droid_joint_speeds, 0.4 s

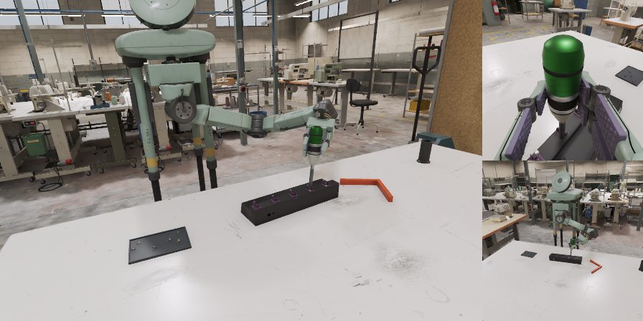R joints -94 69 70 88 49 67 59, 732 284 180, 67 -69 -26, -70 -71 6, 37. Torso joints 605. Base. Camera 1355 -198 429, -87 35 -34, 39 92 -6

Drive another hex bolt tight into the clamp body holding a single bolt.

[0.00, -0.01, 0.00, 0.00, 0.00, 0.00, 0.01, 0.83, 0.000, 0.000, 0.000, 0.000]
